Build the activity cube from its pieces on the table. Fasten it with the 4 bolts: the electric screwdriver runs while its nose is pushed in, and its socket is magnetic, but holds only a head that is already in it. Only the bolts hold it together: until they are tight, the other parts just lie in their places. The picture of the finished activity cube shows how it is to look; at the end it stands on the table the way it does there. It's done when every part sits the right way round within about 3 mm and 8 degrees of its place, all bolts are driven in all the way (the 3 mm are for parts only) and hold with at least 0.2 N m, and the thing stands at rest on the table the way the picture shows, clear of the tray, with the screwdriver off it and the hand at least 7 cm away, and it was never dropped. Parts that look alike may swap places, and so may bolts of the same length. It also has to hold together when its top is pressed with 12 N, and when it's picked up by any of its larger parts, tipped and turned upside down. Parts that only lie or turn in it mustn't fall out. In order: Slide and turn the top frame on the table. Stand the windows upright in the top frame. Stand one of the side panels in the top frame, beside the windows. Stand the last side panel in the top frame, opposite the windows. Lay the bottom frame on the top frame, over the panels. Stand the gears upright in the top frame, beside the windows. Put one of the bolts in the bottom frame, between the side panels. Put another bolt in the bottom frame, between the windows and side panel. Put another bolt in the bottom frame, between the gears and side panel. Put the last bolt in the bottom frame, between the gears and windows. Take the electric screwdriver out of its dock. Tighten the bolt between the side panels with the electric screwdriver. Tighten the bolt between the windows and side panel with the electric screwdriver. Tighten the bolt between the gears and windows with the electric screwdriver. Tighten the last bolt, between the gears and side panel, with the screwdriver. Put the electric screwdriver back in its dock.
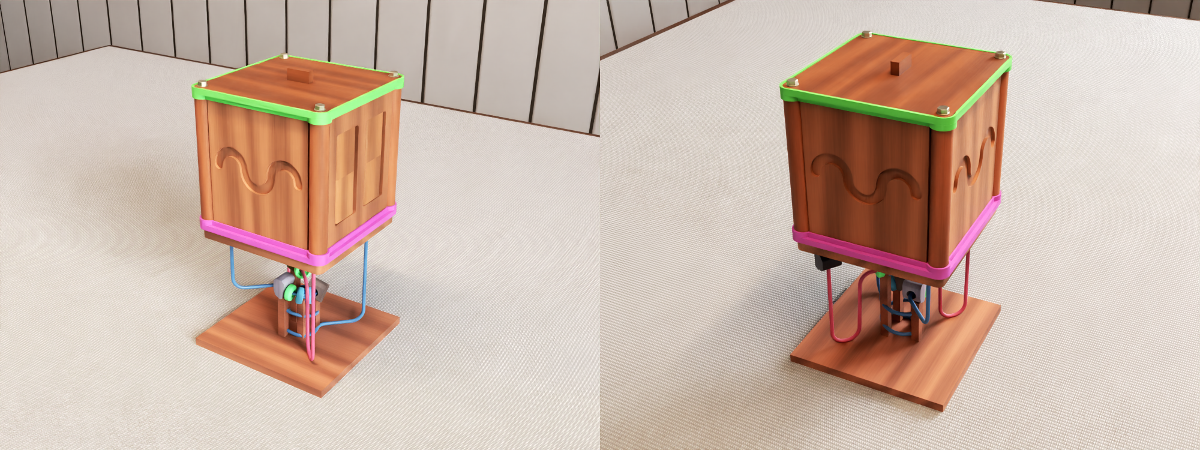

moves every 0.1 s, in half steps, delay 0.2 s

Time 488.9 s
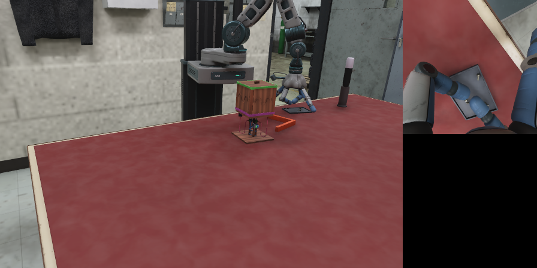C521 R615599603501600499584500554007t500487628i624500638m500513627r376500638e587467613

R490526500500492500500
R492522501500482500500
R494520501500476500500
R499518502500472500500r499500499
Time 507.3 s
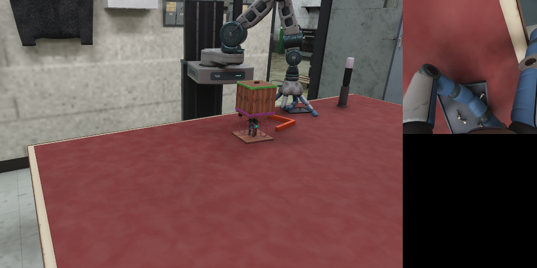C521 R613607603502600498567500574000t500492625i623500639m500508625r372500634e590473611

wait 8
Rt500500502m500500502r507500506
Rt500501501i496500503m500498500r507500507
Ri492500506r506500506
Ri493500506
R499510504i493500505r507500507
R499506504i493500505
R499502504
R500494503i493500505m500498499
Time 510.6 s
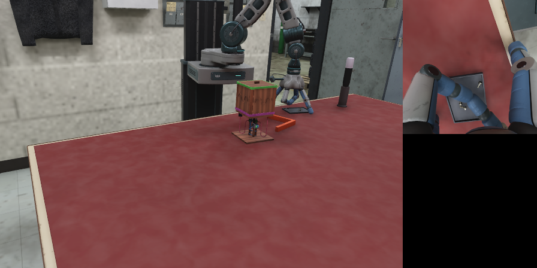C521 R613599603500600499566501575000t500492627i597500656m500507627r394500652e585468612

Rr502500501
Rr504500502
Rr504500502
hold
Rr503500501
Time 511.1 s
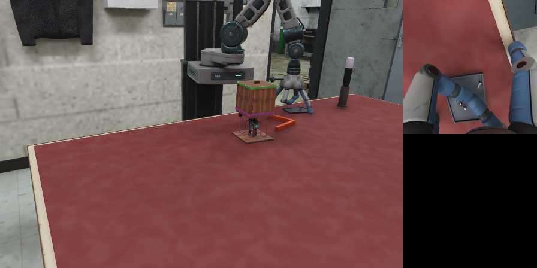C521 R613599603500600499566501575000t500492627i597500656m500507627r396500653e585468612

Rr503500501
Rr503500501
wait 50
R500498500
R500494500
R500490500
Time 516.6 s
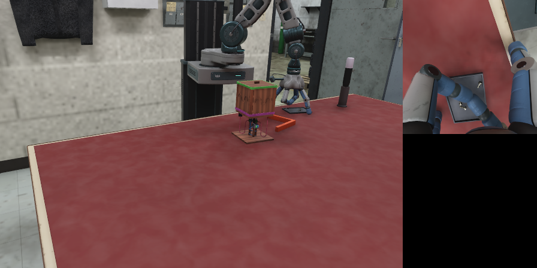C521 R613599603500600499566501575000t500492627i597500656m500507627r403500656e585468612

R500486500
R500486500
R500490500
R500494500
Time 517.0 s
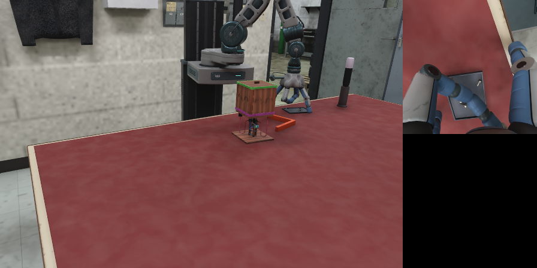C521 R613597603500600499566501575000t500492627i597500656m500507627r403500656e584467613

hold
hold
hold
hold
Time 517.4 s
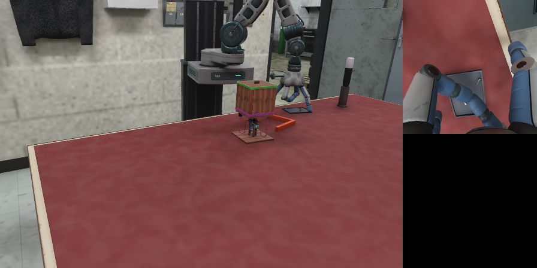C521 R613596603500600499566501575000t500492627i597500656m500507627r403500656e583466613

hold
R500498500500496500500t500504496i504500498m500493494r496500498
R501494498500490500500t500507493i506500497m500488489r494500497
R506490499500482500500i507500496m500489489r493500497
R511488498500472500500t500502497i512500493m500496495r489500494
R518488495500462500500t500496501i517500489m500504500r485500491
R522492493500454500500t500494502i517500488m500507502r486500490
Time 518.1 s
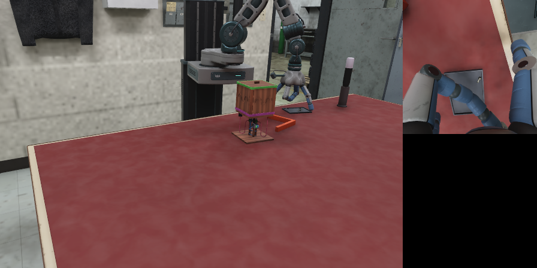C521 R613595603500600499561501580000t500493626i602500654m500506626r398500653e582465613

R526500494500452500500i513500490r487500490
R528508495500452500500r492500493
R525514496501454498500r494500495
R521520495501456498500
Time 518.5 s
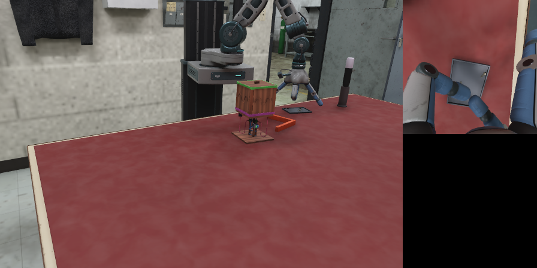C521 R617593602500600499537501593003t500488627i619500643m500511627r383500644e582466613

R515520496498464499500
R511516498498476499500
R506510499500486500500
R501504498500494500500
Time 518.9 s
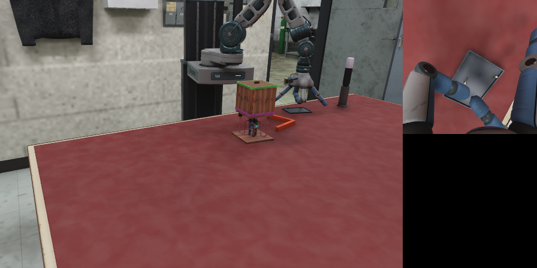C521 R622597601500600500501500600007t500487628i624500639m500513628r376500638e586470612

hold
hold
hold
hold
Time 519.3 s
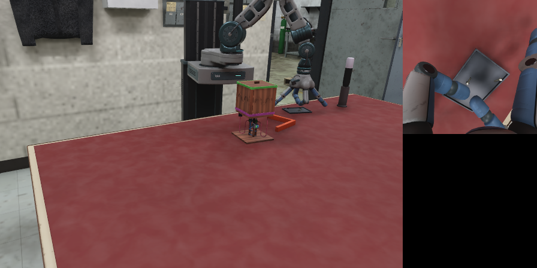C521 R623598601500600499494501600007t500487628i624500639m500513628r376500638e587471612

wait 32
R498504499
R496512495
R494520491
R492526490500496500500
R496526492501488498500
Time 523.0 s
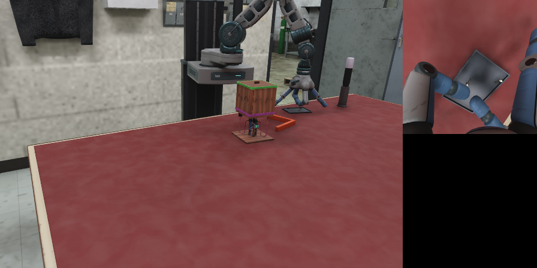C521 R623600600500600499494501600007t500487628i624500639m500513628r376500638e588472611

R498522496500480500500
R498518499500474500500
R499516502498470499500i501500499r499500499
R499518502500474500500
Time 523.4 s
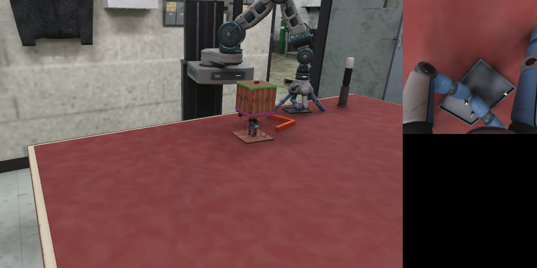C521 R622605599500600500486500599007t500487628i625500637m500513628r375500637e590475609

R499518502500478500500r502500502
R499516502500484500500i496500504r504500504
Ri494500506r506500506
Ri493500507r507500507
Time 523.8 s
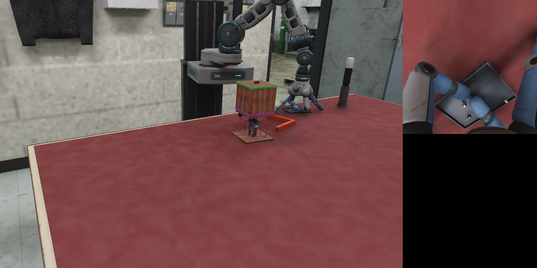C521 R622606599500600499472501596006t500487627i630500632m500513627r371500633e591476609

Ri492500508r508500508
Ri491500509m500501502r509500509
Rt500499502i490500510r510500510
Rt500504501i492500508m500496501r507500507
Ri493500507r506500506
Rt500505501i494500506m500496501r505500505
Rt500500501m500500501
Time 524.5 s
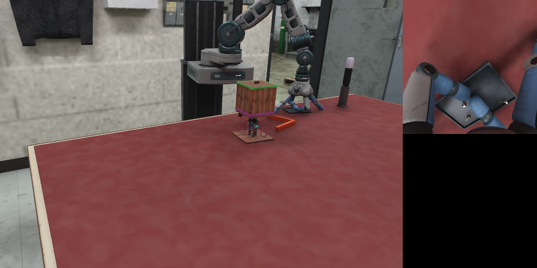C521 R622606599501600499471501596004t500489627i630500632m500512627r371500633e591476609

Rm500500501r506500506
Rt500499500
Ri492500508r507500507
Rt500500501m500500501
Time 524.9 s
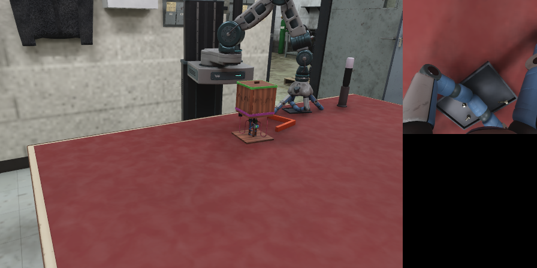C521 R622606599501600499471501596000t500492626i631500631m500508626r371500633e591477609

hold
Rt500501500m500499500
Rt500502499m500498498
hold
Rr507500507
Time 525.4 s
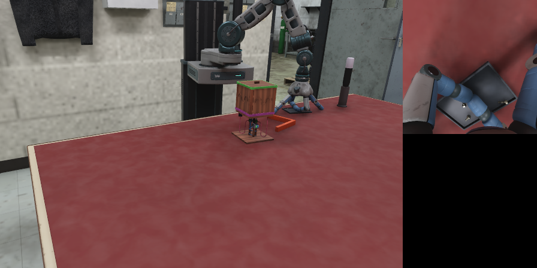C521 R622606599501600499471501596000t500493626i630500631m500508626r370500632e591477609

Rm500497498
R499508502
R499504502r507500507
R499498502
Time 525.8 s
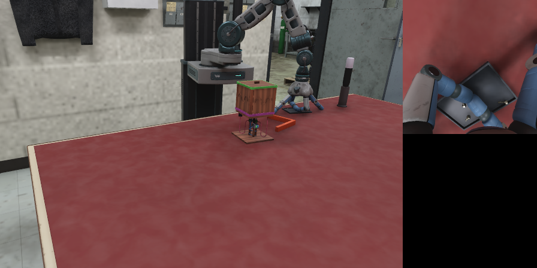C521 R622606599501600499471501596000t500493626i630500631m500507626r370500632e591477609

R499490502
R497480500i493500507r506500506
R498472499i494500506r506500506
R501472498i493500506r507500506
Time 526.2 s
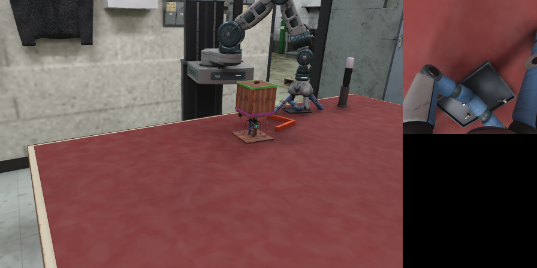C521 R622605599500600499469501595000t500493626i627500635m500507626r373500636e590476609

R500480500i493500506r507500506
R500490500i493500505r507500505
Ri493500505r507500505
Ri493500505r507500505
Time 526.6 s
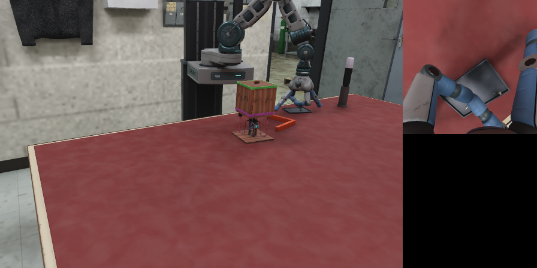C521 R622600599500600499468501595000t500493626i619500643m500507626r381500643e587472610

R500500500i493500505r507500505
Ri493500505r507500505
Ri493500504r507500504
Ri494500503r505500503
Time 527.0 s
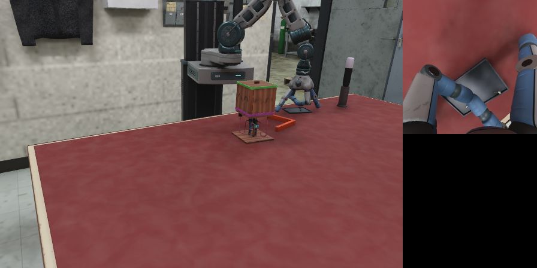C521 R622599599500600499468501595000t500493626i611500648m500507626r389500648e586472610

hold
Ri495500502r504500502
Ri495500502r503500501
Ri496500502
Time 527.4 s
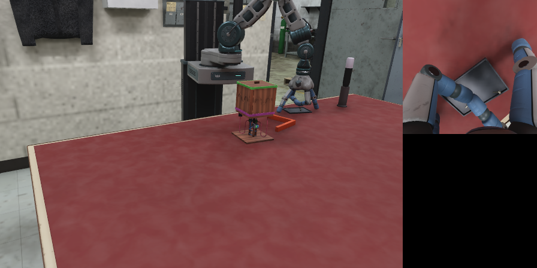C521 R622599599500600499468501595000t500493626i602500654m500507626r397500653e586472610

Rr503500501
Rr503500501
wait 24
R497490498500504500500
R495476494500510500500
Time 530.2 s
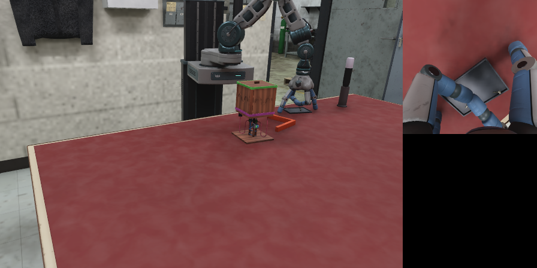C521 R622599599500600499468501595000t500493626i597500656m500507626r403500656e586472610

R491456489500520500500
R487436484500530500500
R483422478500538500500
R481416472500542500500
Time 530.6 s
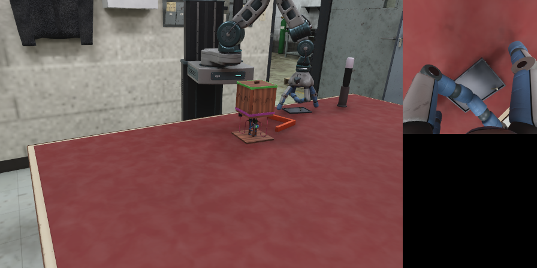C521 R621594597500600499475501597000t500493626i597500656m500507626r403500656e582469610

R477416467502546501500
R473416462502548501500
R468418455502552501500
R463422452502554501500
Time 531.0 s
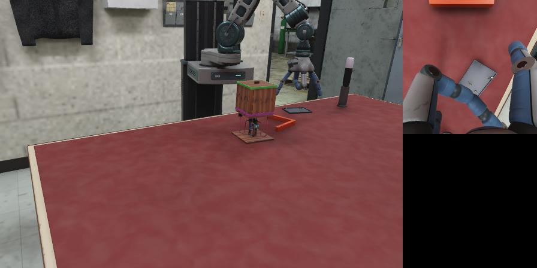C521 R617577592501600499506501600000t500493626i597500656m500507626r403500655e569460612

R459428447502554501500
R457432443499554502500
R454438441499556502500
R452444439502556501500
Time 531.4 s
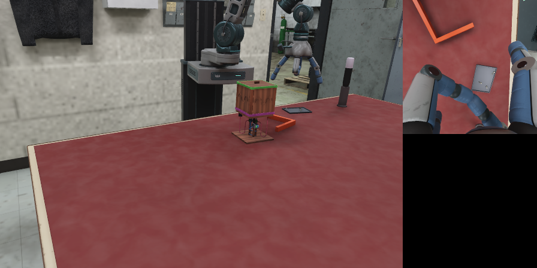C521 R609560582501600500544500590000t500493626i597500656m500507626r403500655e556455613

R448452434502556501500
R446460430500556500500
R446468430500556500500
R445472429500556503500
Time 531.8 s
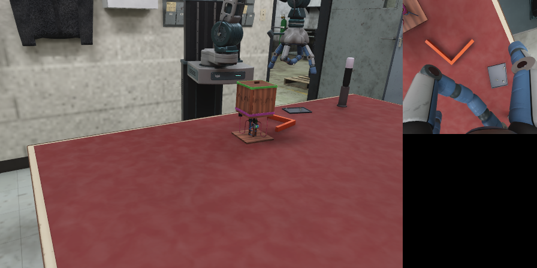C521 R598547569501600499576500564000t500493626i597500656m500507626r403500655e547454613

R446478428500556503500
R447486429500556500500
R448492432498556499500
R448494434499556502500
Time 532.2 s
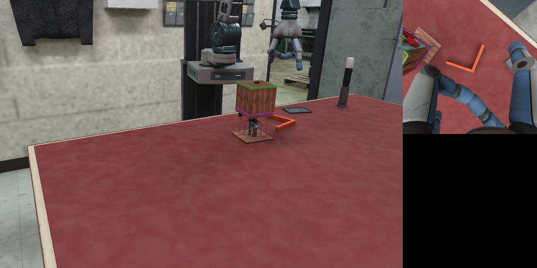C521 R588542556500600500595500532000t500493626i597500656m500507626r403500655e544455609

R451496438499556502500
R453502442500556500500
R454508443500556500500
R456514444497556500500
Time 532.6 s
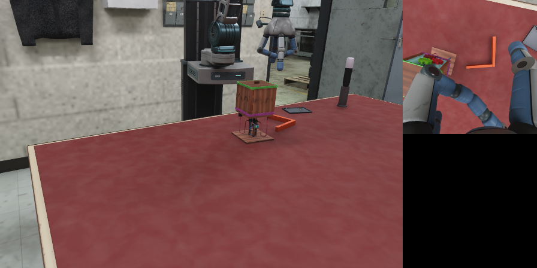C521 R575540540500600500599500485000t500493626i597500656m500507626r403500655e543456602

R459520447497556500500
R459524451500556500500
R463528455500556500500
R470530459497554500500
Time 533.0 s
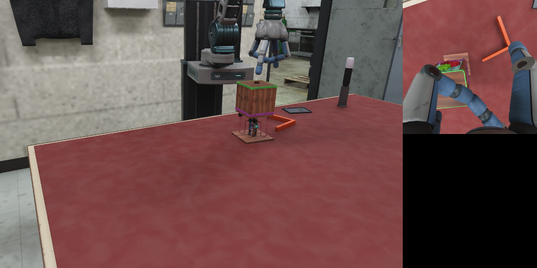C521 R565542528500600500584500446000t500493626i597500656m500507626r403500655e542459594

R477530467497552500500
R481528472498548499500
R485524480500536500500
R489516488500522500500
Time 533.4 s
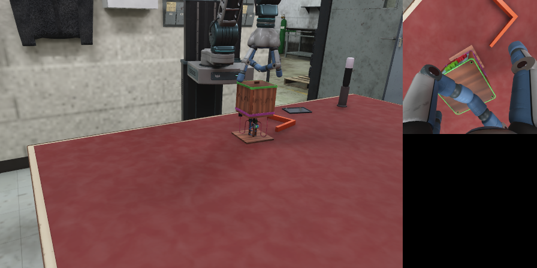C521 R558549519499600500555500417000t500493626i597500656m500507626r403500655e542463586

R495508494500512500500
hold
R500500500497500500500
hold
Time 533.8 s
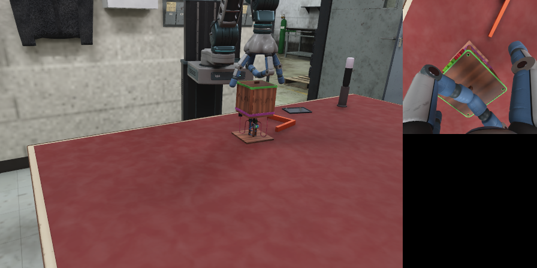C521 R556553516500600500538500407000t500493626i597500656m500507626r403500655e541465583

R500500500500498500500
R500500500
hold
hold
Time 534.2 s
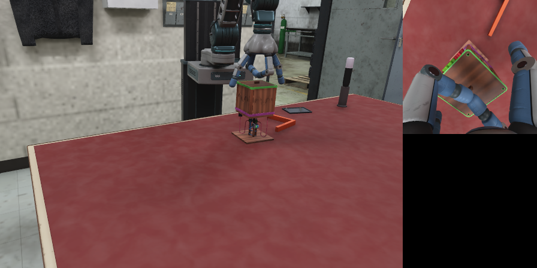C521 R556553516499600499538500407000t500493626i597500656m500507626r403500655e541465583

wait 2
R500502500
R500506500
R498510499
R498510499
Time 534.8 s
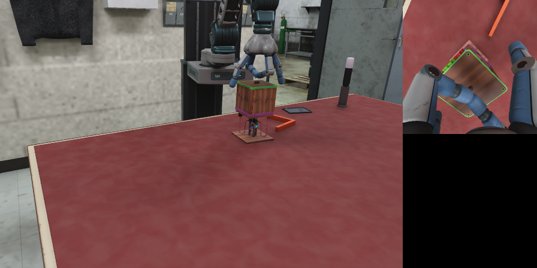C521 R556553516500600500538500408000t500493626i597500656m500507626r403500655e541465583

R500508500
R500506500
hold
hold
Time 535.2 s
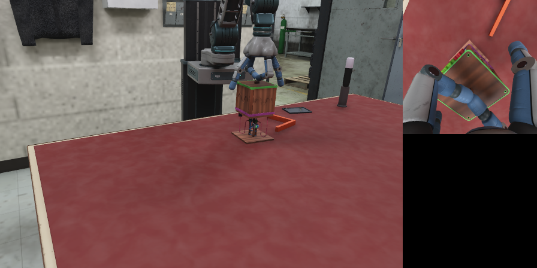C521 R556555516500600500538500407000t500493626i597500656m500507626r403500655e541466583

R500500500
hold
hold
hold
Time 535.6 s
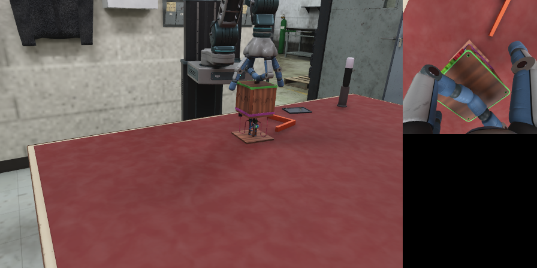C521 R556555516500600500538500408000t500493626i597500656m500507626r403500655e541466583

Rm500499499
Rt500499500m500501500
Rt500497500m500503500
Rt500495500m500505500
Rt500493500i510500495m500506500r490500495
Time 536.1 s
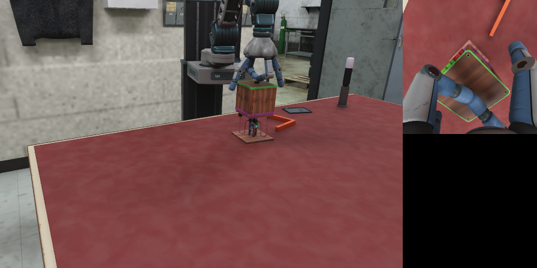C521 R556555516500600500538500408000t500493626i597500656m500507626r403500655e541466583

Rt500495501i517500490m500505501r485500492
Ri517500489r485500491
Ri514500490m500502501r486500490
R498500499501500498500i511500492r488500491
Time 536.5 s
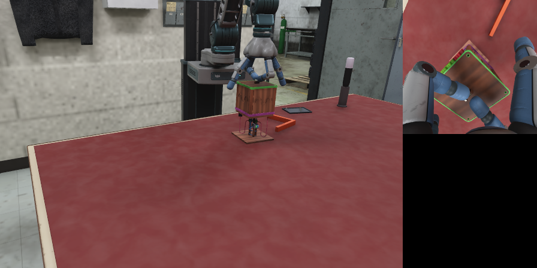C521 R556555516500600500538500408008t500486627i606500652m500513627r395500652e541466583

R497500498502500497500i508500494r491500493
R492502497503500492500i505500496r494500495
R492504497505500489500
R492504497504500491500i501500499
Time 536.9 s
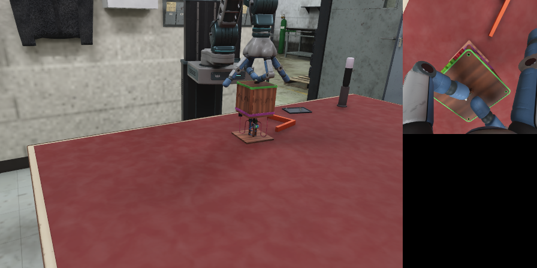C521 R555555516501600501538500408010t500486627i622500640m500515627r378500640e541466582

R493506495503500492500i501500499
R497506498
hold
R500502500
